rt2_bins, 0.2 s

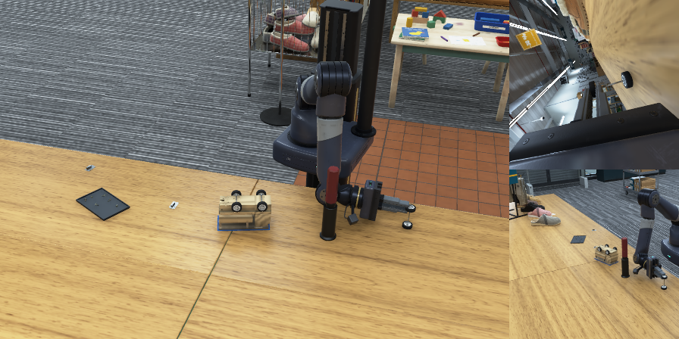R 350 413 67, -20 98 -5, 1 -5 -100, 10. Base. Camera 1893 699 1120, -76 -38 -53, -45 89 1

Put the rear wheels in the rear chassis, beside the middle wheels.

0 128 128 130 128 128 128 254 128 128 128
